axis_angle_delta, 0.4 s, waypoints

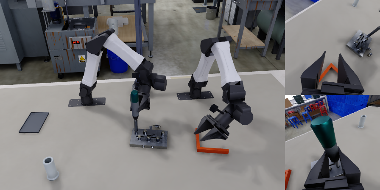R 352 -50 163, 86 -34 -38, -37 -93 0, 30. L 481 201 110, 29 -72 -64, -93 -37 -1, 40. Camera 1211 -80 847, -81 6 -58, 8 100 -1

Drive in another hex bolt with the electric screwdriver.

right position: 0.0 0.0 0.2; rotation: -0.70 0.27 -0.66 0.1; gripper: 2.0
left position: 0.1 -0.1 0.9; rotation: 0.28 -0.71 -0.65 2.3
